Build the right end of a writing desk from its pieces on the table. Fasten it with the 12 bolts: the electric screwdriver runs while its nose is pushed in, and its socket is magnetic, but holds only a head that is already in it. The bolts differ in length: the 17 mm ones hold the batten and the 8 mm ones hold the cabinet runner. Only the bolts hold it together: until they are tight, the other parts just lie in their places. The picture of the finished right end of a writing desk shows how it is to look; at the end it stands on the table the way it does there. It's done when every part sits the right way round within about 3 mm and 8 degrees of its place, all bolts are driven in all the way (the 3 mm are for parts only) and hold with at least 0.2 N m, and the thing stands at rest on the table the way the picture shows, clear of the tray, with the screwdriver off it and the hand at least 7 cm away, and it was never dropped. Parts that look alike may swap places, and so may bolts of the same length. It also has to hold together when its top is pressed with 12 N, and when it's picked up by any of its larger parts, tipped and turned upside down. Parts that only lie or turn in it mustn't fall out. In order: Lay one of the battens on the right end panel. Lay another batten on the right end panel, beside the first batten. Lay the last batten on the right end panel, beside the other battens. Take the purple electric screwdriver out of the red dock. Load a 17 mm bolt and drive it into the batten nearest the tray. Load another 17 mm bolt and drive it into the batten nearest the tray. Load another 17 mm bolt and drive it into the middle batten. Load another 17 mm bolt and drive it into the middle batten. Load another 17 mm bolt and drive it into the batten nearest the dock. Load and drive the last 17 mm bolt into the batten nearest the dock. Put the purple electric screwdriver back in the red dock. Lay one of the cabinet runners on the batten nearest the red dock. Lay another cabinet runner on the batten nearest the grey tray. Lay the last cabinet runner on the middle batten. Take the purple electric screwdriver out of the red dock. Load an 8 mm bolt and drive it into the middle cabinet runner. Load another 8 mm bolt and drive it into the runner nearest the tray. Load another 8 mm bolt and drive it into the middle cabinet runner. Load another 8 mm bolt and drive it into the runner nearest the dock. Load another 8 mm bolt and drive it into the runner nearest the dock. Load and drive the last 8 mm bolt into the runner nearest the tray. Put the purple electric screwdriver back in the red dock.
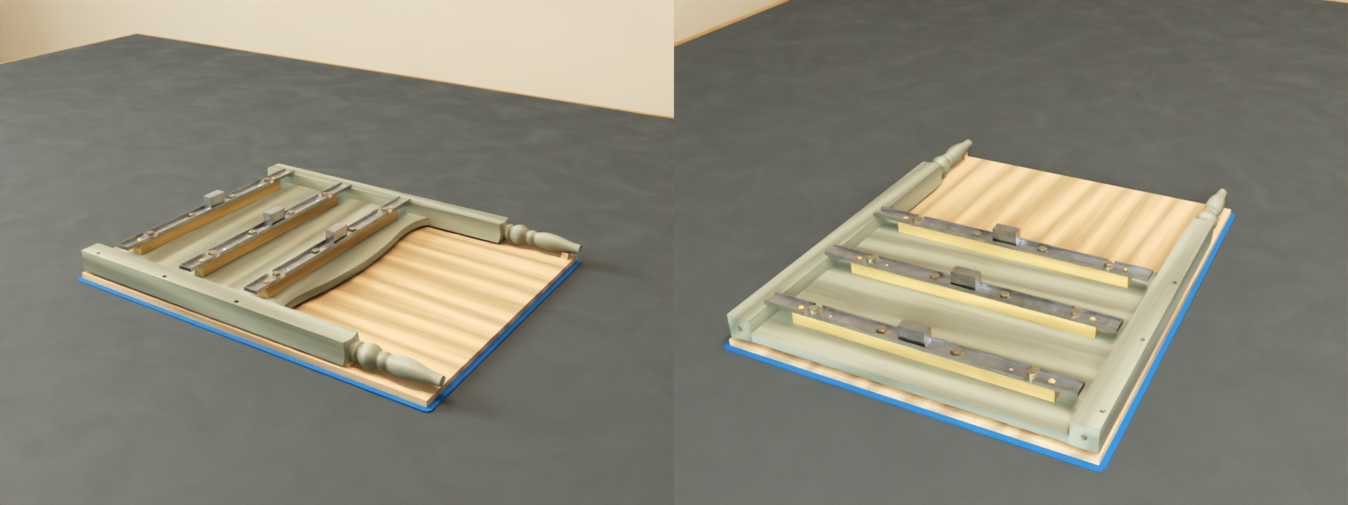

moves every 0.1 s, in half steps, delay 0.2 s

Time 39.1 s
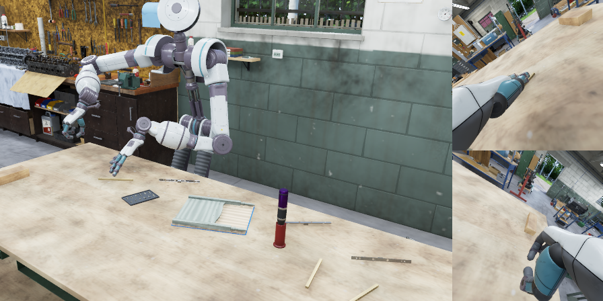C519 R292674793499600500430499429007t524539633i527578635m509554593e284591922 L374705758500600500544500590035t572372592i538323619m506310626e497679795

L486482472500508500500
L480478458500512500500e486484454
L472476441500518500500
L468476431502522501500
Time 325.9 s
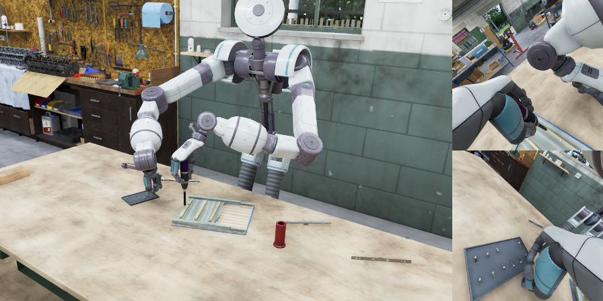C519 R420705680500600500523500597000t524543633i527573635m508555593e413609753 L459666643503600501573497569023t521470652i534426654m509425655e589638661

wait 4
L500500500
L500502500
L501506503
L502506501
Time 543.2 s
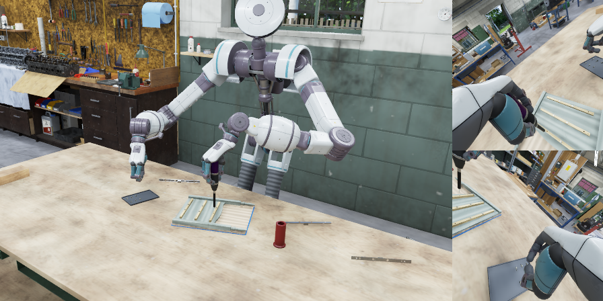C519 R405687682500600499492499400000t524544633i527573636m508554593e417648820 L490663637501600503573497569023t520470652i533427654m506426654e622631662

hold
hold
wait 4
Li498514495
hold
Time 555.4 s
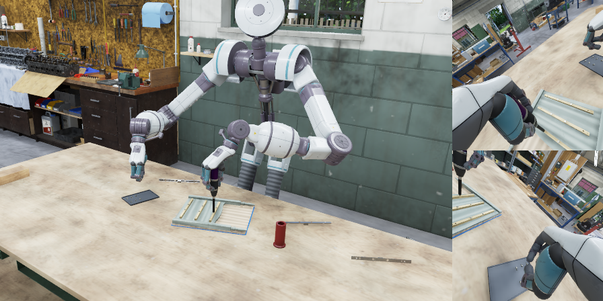C519 R405687682500600499492499400000t524544633i527573636m508554593e417648820 L490670636499600505573497569023t519470652i532428654m508425654e622638667

Lm498517492
Lt504463487e484550536
Lm498518492
Lt505463487m498519491
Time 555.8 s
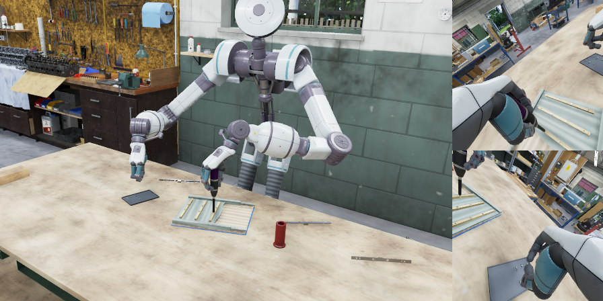C519 R405686682500600499492499400000t524544633i527573636m508554593e417648820 L490670636500600505573497568023t518470652i532428654m510424654e620642669

L501504498
L501510498
Lt506463487m499520491
hold
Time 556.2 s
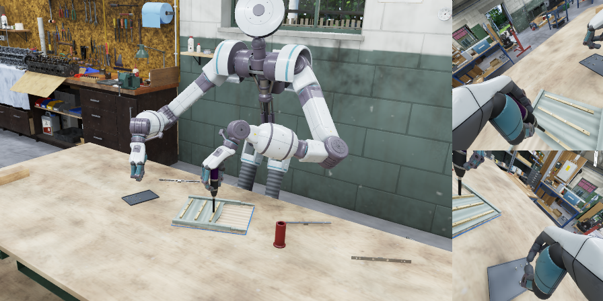C519 R405686682500600499492499400000t524544633i527573636m508554593e417648820 L490670636499600505573497568023t518470652i532428654m509424654e619644671

L500508500
Lt506463487
L500508500
hold
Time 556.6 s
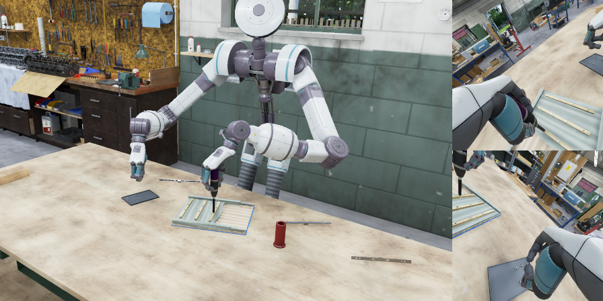C519 R405686682500600499492499400000t524544633i527573636m508554593e417648820 L490670636499600505573497569023t518470652i532428654m509425654e619644672

L500508500
L500510500t506463487
hold
hold
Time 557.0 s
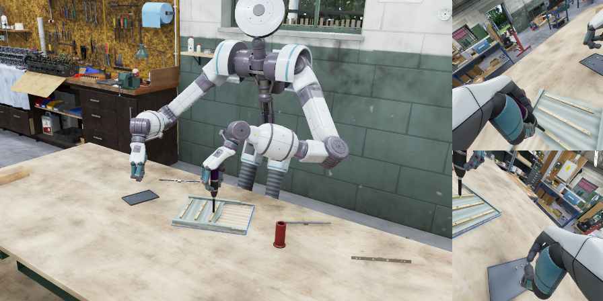C519 R405686682500600499492499400000t524544633i527573636m508554593e417648820 L490671636499600505573497569023t519470652i532428654m509425654e619645672

hold
Lt506463487
hold
hold
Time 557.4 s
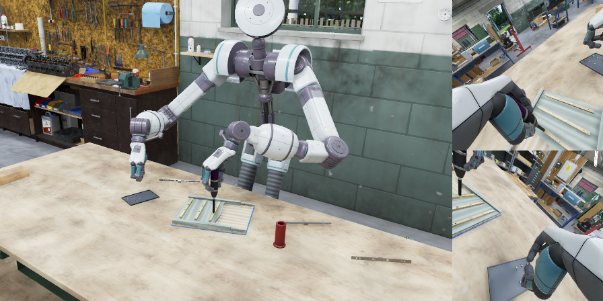C519 R405686682500600499492499400000t524544633i527573636m508554593e417648820 L490671636499600505573497569023t519470652i532428654m509425654e619645672

Li498515494
L500510500t506463487
hold
hold
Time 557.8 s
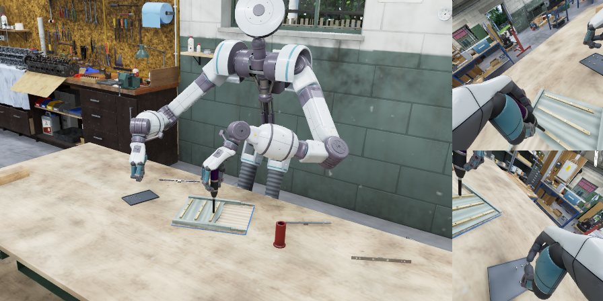C519 R405686682500600499492499400000t524544633i527573636m508554593e417648820 L490671636499600505573497569023t519470652i532428654m509425654e619645672

Lt506463487
hold
hold
hold
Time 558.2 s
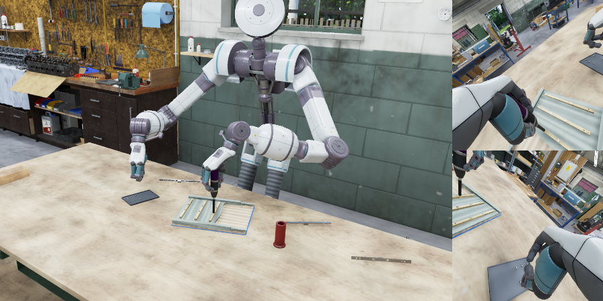C519 R405686682500600499492499400000t524544633i527573636m508554593e417648820 L490671636499600505573497569023t520470652i533428654m509425654e620645672

L498508499t507463487
L498510499
hold
L500508500
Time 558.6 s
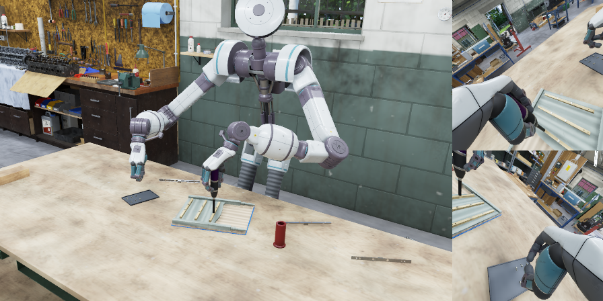C519 R405686682500600499492499400000t524544633i527573636m508554593e417648820 L490671636500600505573497569023t520470652i533428654m509425654e619645672

hold
hold
L500510500
hold
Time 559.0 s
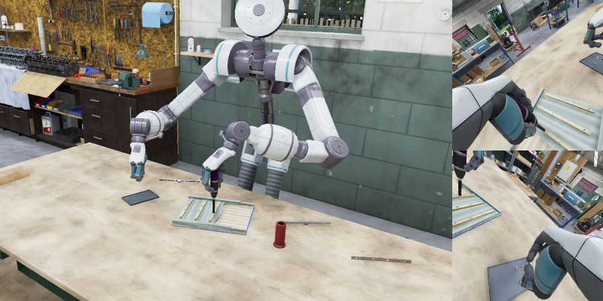C519 R405686682500600499492499400000t524544633i527573636m508554593e417648820 L490671636500600505573497568023t521470652i533428654m509425654e619645672

hold
hold
hold
hold
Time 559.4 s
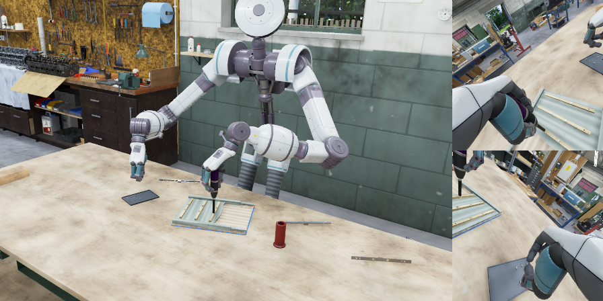C519 R405686682500600499492499400000t524544633i527573636m508554593e417648820 L490672636500600505573497568023t521470652i533428654m509425654e620645672

hold
hold
hold
L497510501
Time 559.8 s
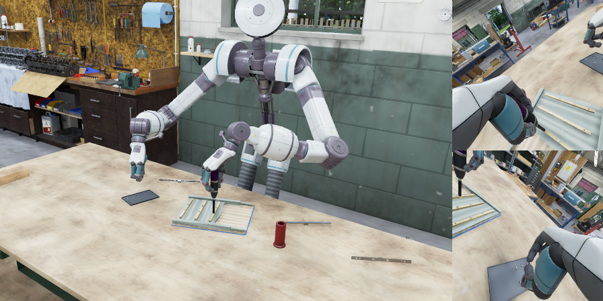C519 R405686682500600499492499400000t524544633i527573636m508554593e417648820 L490672636499600505573497568023t521470652i533428654m509425654e620645672

hold
L500508500
L500508500
hold
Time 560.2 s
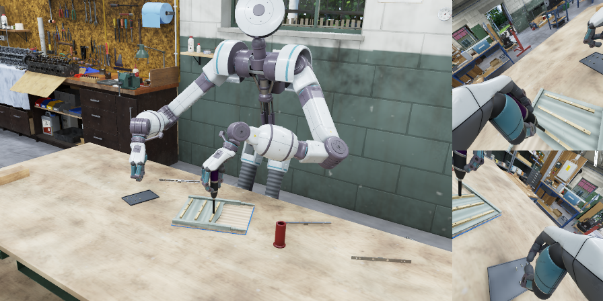C519 R405686682500600499492499400000t524544633i527573636m508554593e417648820 L490672636500600505573497569023t521470652i533428654m509425654e619645672

Lt497463487m499517492
hold
hold
Lt498463487
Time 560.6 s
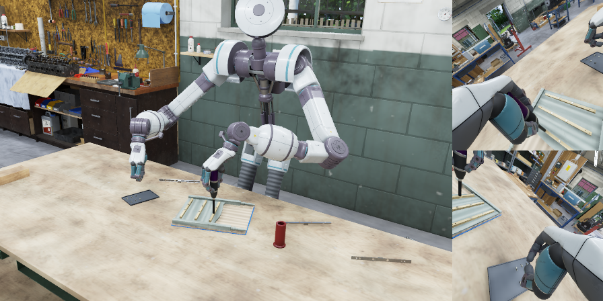C519 R405686682500600499492499400000t524544633i527573636m508554593e417648820 L490672636500600504573498569023t526470652i533426654m509426654e620645672

hold
L499502502
L500494500t498463487
L500488500
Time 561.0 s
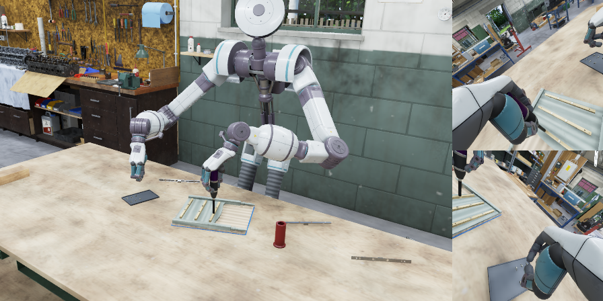C519 R405686682500600499492499400000t524544633i527573636m508554593e417648820 L490672636499600504573497569023t525470652i533426654m509426654e620645672

L500486500
L500486500502500501500i498516494
L499486502t499463487m498518491
hold
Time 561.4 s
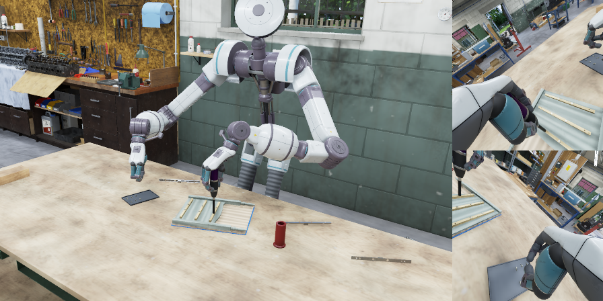C519 R404687682500600499492499400000t524544633i527573636m508554593e417648820 L490670636499600505573497569023t523470652i533427654m509425655e619644671

hold
Lm499520490
hold
hold
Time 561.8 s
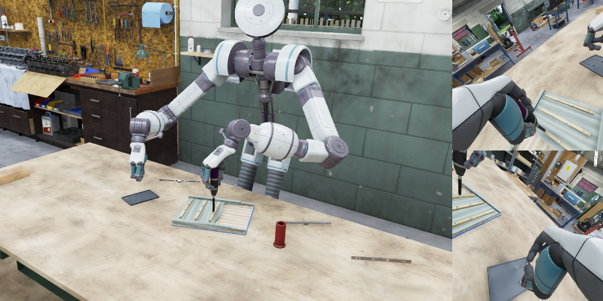C519 R405686682500600499492499400000t524544633i527573636m508554593e417648820 L490669636499600505573497569023t521470652i533427654m508425655e619644671

hold
hold
hold
hold
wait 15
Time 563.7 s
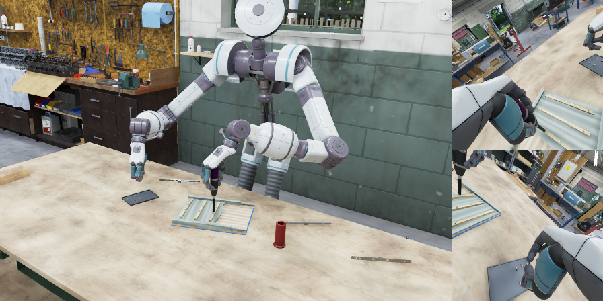C519 R405687682500600499492499400000t524544633i527573636m508554593e417648820 L490669636499600505573497569023t521470652i533427654m508425655e619644671

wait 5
L500498500
hold
hold
L500494500
L503488499
L506476496m500520489
L516466490
L530456476
L547456464m498520490
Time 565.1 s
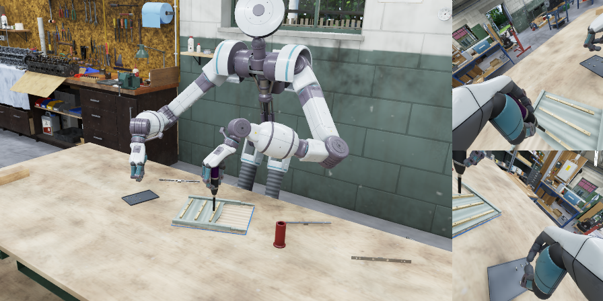C519 R405687682500600499492499400000t524544633i527573636m508554593e417648820 L491666635499600505573497568023t521470652i533427654m509425655e620643670

L562462451
L573470445
L579474441
L581476438
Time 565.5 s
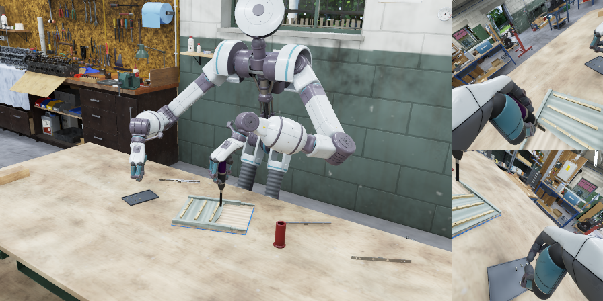C519 R405687682500600499492499400000t524544633i527573636m508554593e417648820 L502658627499600505573497568023t520470652i533428654m508425654e630636668

L581478438m500521489
L581476438
L580476440t503463487i497514495m499521490
L580478440m497520491
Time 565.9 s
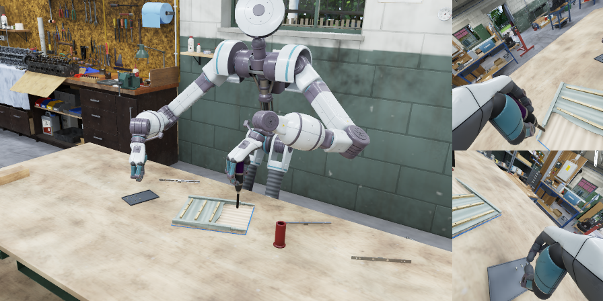C519 R405687682500600499492499400000t524544633i527573636m508554593e417648820 L517654616499600505573497568023t520470652i533428654m509425654e641629669

L580478440t504463487e553452504
L580478440m498520490
L580480440
L575486442
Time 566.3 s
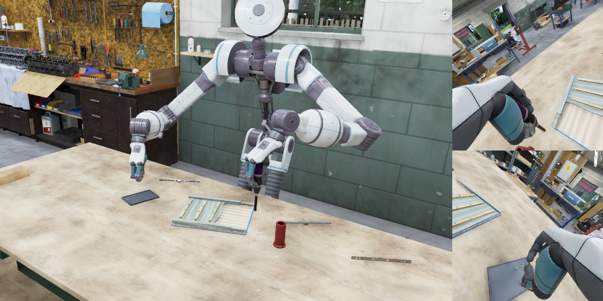C519 R405687682500600499492499400000t524544633i527573636m508554593e417648820 L534650603499600506573497568023t519470652i533428654m510424655e652620670

L562492449
L548498462t505463487
L531506479
L518508490
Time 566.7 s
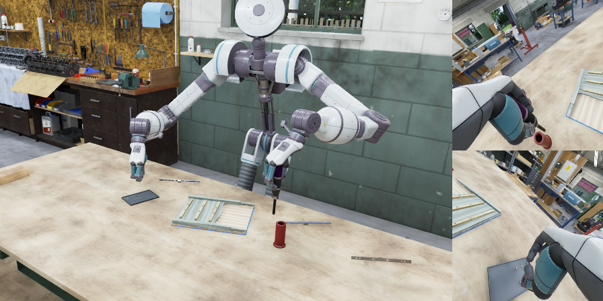C519 R405687682500600499492499400000t524544633i527573636m508554593e417648820 L550647591499600506573497568023t519470652i533428654m510424654e660612671

L506504496
hold
hold
Lt505463487
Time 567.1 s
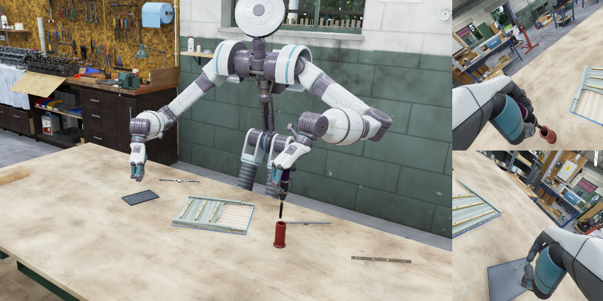C519 R405687682500600499492499400000t524544633i527573636m508554593e417648820 L554649588499600506573497569023t520470652i533427654m510424654e662611672

Lm498521490
hold
hold
hold
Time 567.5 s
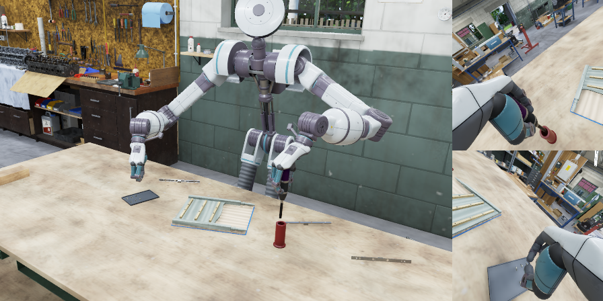C519 R405687682500600499492499400000t524544633i527573636m508554593e417648820 L554649588499600505573497569023t520470652i533427654m510425654e662611672

Lt505463487
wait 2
L500504500498500499500
L501512503
L501526503499500497500
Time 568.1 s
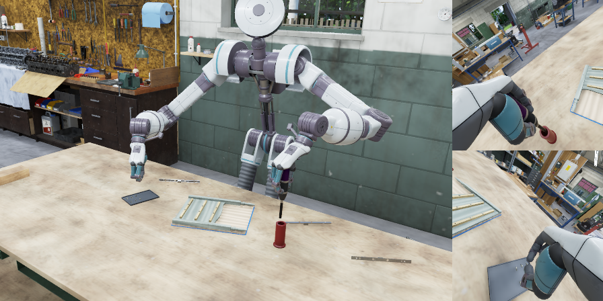C519 R405687682500600499492499400000t524544633i527573636m508554593e417648820 L554649588499600505573497569023t521470652i533427654m510425654e662611672

L501536503497500497500
L502552501
L502558501
L500558500
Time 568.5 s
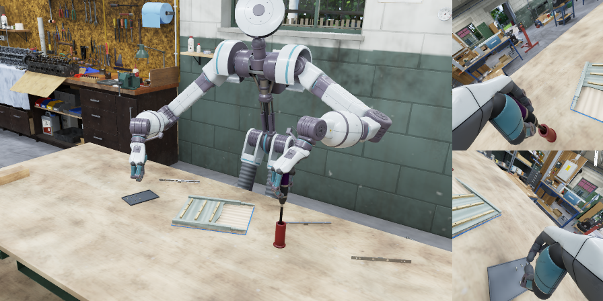C519 R405687682500600499492499400000t524544633i527573636m508554593e417648820 L554656588501600504573497569023t521470652i533427654m510425654e662614674

L500550500
L500542500
L500536500
L500528500
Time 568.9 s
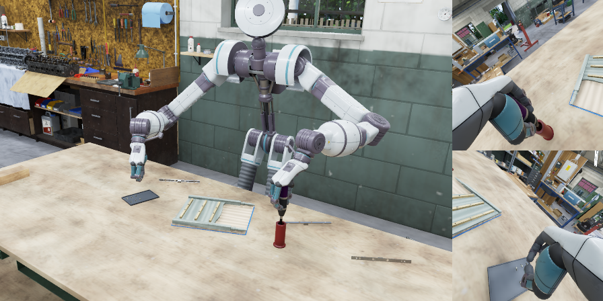C519 R405687682500600499492499400000t524544633i527573636m508554593e417648820 L554668588501600504573497569023t521470652i533427654m510425654e661618675

L500518500
L500508500
Lt505463487
hold
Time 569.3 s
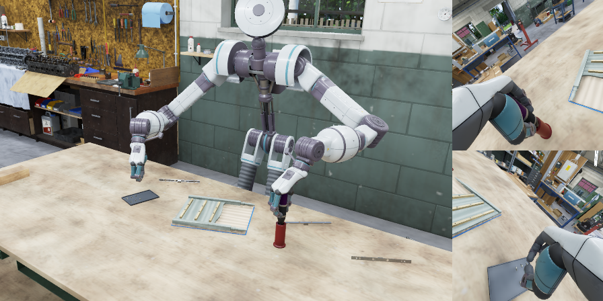C519 R405687682500600499492499400000t524544633i527573636m508554593e417648820 L555673588501600504573497569023t521470652i533427654m510425654e661620676

hold
hold
L499498502
L499502502
L499506502
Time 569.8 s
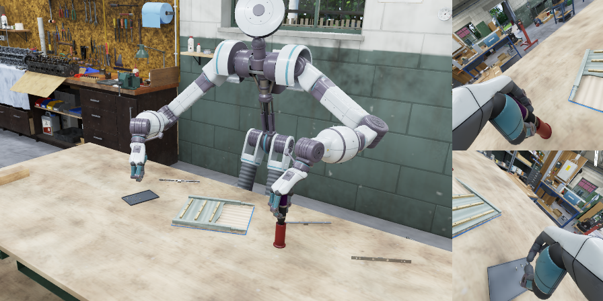C519 R405687682500600499492499400000t524544633i527573636m508554593e417648820 L554674588501600504573497569023t521470652i533427654m510425654e661620676

L499510502
L499494502
hold
hold
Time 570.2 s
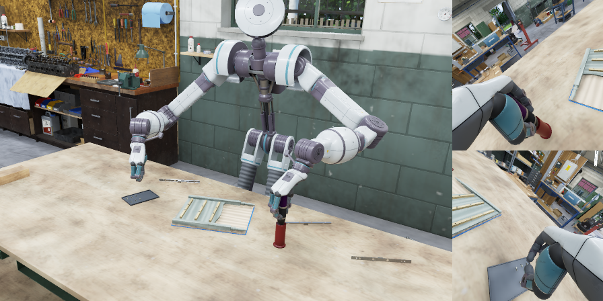C519 R405687682500600499492500400000t524544633i527573636m508554593e417648820 L555674588501600503573497569023t521470652i533427654m510425654e660621676

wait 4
L500498500i498514495
L499500497
L500500496
L503500493
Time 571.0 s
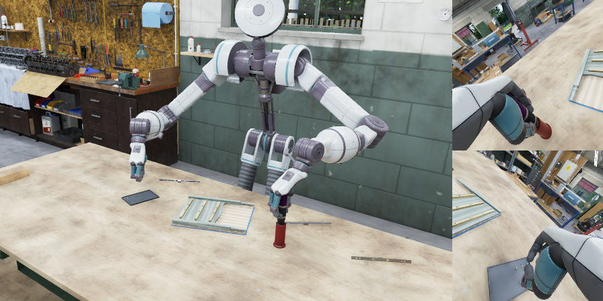C519 R405687682500600499492499400000t524544633i527573636m508554593e417648820 L554674587501600503573497569023t522470652i533427654m510425654e660621676

L508500497
L510500502
L507500508
L503500512t503463487i497514494
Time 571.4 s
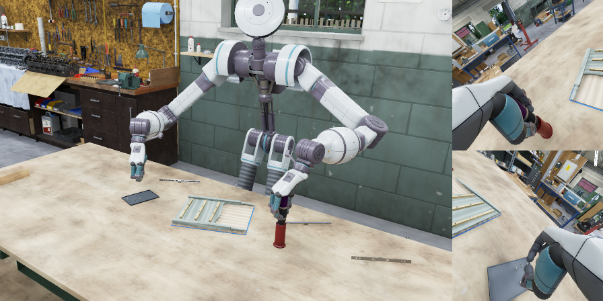C519 R405687682500600499492499400000t524544633i527573636m508554593e417648820 L555675587501600504573497568023t522470652i533427654m510425655e661620676

L501502513m497521489
L496502514
L493502510m498522489
L490502507i498514495
